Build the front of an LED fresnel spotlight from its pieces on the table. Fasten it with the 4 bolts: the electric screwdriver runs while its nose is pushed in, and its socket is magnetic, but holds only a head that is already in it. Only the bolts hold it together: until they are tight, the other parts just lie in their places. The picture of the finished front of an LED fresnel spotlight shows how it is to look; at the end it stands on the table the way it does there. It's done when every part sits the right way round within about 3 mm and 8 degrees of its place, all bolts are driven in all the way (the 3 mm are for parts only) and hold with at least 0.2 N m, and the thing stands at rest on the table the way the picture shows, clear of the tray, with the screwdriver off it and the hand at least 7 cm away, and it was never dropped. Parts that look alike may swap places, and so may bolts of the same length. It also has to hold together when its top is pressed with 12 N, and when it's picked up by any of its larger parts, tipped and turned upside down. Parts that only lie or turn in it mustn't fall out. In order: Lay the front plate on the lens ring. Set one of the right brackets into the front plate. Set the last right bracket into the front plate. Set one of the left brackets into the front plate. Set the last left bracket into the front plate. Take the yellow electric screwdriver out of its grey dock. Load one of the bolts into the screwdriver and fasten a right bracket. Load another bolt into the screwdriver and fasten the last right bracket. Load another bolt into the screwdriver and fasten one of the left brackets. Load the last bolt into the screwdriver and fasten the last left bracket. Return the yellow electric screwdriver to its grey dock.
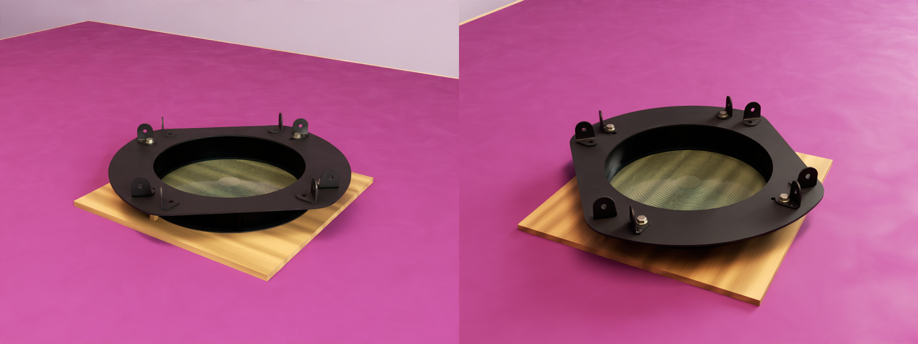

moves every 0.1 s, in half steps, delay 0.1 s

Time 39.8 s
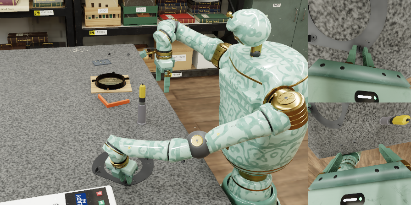C528 R520670614499600499474501596110e531627684 L488739538516594530589500455020e550672508

L502500500
L500500500500500500480
hold
hold
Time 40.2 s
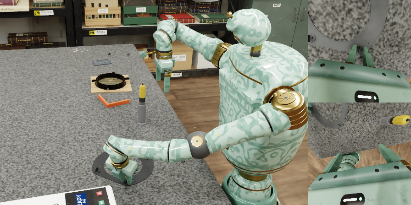C528 R520670614499600499474501596110e531627684 L488739538516594530589499455016e550672508

hold
hold
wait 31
R500504496500496500460 L502494500496500498500
R495514486498488496460 L502484502492500498500
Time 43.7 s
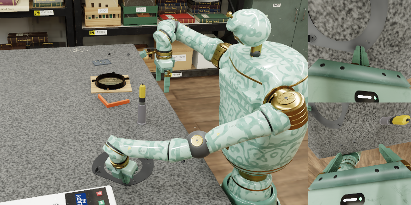C528 R520670614499600499473501596110e531627684 L488739538516594530589499455001e550672509

R489530473496474494460 L500474502488500499500
R482546455492460490484 L500462504484500497500
R477560443489452489500 L500456506482500495500
R475568435485446489500 L498456506482500497500
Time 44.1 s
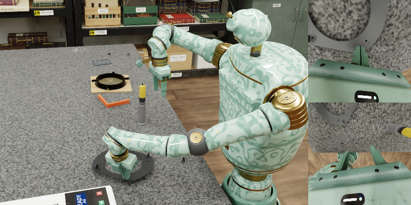C528 R517677606506600495453507588062e527632680 L488733538517596521589493455001e549670509

R475570433484442491500 L500462506484500497500
R475570433482442491500 L500468506486500497500
R473570433480442491500 L500478504490500499500
R473570433478442493500 L500488502
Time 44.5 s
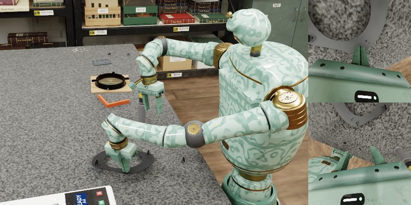C528 R511692592517598489423521561062e519645669 L488726539519598509589486457001e547665513

R473570433476442495500
R475568433476444495500 L502498500
R477566437476448497500e501576440
R483562445476456499500
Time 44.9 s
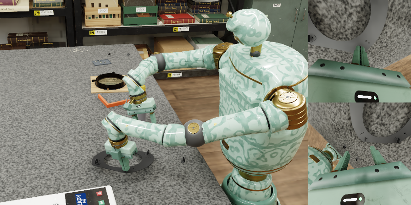C528 R506707578529594482407532520062e516660656 L488726539519598508589486457001e547664514

R492558456482468499500
R502554470490482501500
R509546480494492502500
R511538487
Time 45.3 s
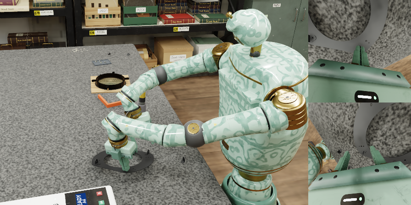C528 R505720569534591478406534497062e518673646 L488726539519598508589486457001e547664513

R508524494
R506512496
hold
hold
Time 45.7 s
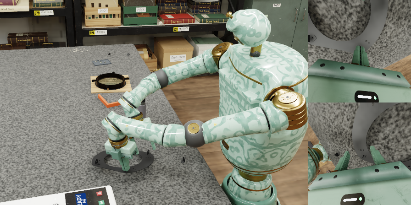C528 R506724568533592478406534496062e519676645 L488726539519598508589486457001e547664513

hold
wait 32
R504508498500498500500
R506522494500496502500
R509530490
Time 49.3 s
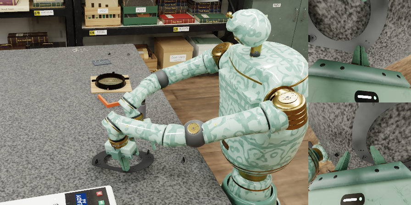C528 R506725567534592478406533496062e519676645 L488726539519598508589486457001e547664513

R511532489
R509530490
R510528492
R508520494
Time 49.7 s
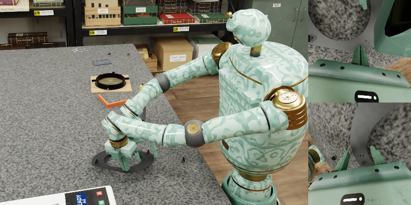C528 R508733565533592478406533495062e521680642 L488726539519598508589486457001e547665513

R508512498
R504506500
hold
R502498500500498500500
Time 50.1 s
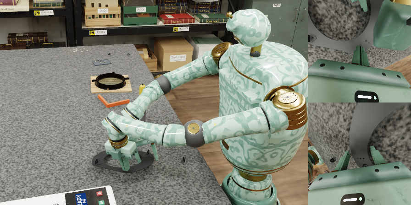C528 R509735564533592478406533495062e522682642 L488726539519598508589486457001e547665513

R502498500500498500460
R502498500500500500460
R500498500500500500460
R500498500500500500490
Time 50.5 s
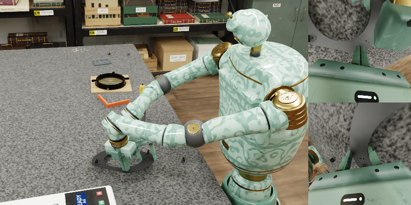C528 R509735564533592479406533494047e522681642 L488726539519598508589486457001e547665513

R500498500500500502490
R500498500500500502490
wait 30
L502500500500500500519
hold
hold
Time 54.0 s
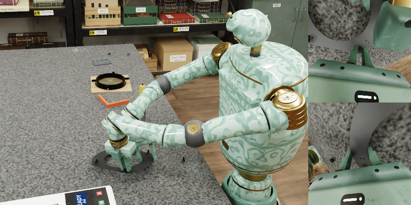C528 R509735564534592479406533494047e522681642 L488726539519598508589486457020e547665513

hold
L500492500
L496478500
L494458496
L490438495
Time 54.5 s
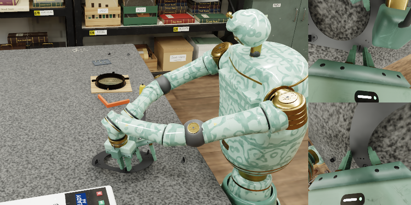C528 R509735564534592479406533494047e522681642 L487724539519598508589486457020e547664513

R500490500 L488426493
R500476500 L488422495500500498500
R498460502504500504500 L490418497
R498448506514500505500 L494416498
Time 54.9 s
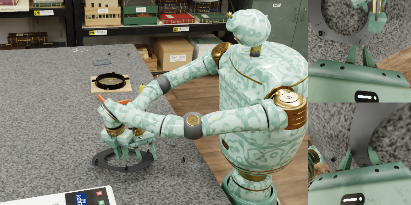C528 R509733564534592479406534494047e521681642 L485710538519598508589486457020e545655514

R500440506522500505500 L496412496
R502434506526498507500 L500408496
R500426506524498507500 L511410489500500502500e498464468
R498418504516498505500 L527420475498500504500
